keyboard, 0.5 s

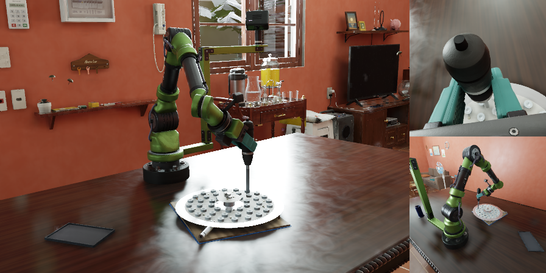R 116 292 1214, 58 62 53, 67 -1 -74, 36. Camera 1228, -1 21 98, 100 3 0

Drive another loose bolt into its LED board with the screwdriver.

> d1 r4 w1 x10
